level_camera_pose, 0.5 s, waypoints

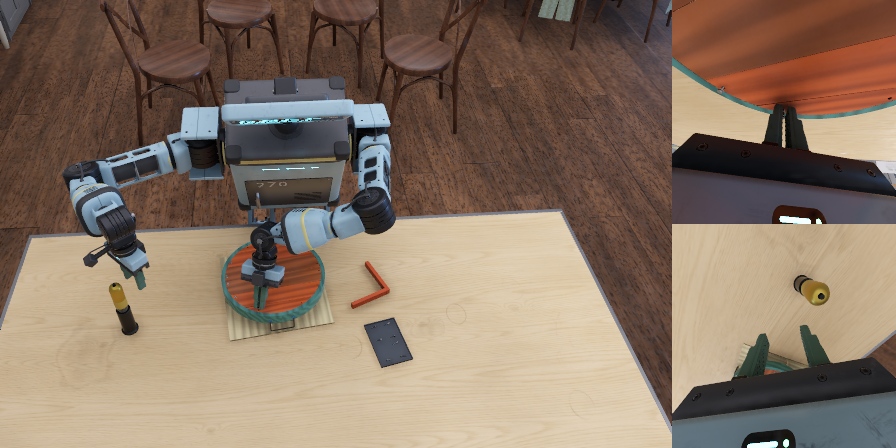R -492 1248 1009, 0 100 1, -77 -1 64, 44. L -181 1403 1052, -11 90 -42, 96 -1 -27, 6. Base. Camera 1495, 2 71 70, 100 -3 0
R377812502500600501423499564044 L455851513489590458596499473006 B500500500

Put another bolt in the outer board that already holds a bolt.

L455851513489590458596499473021
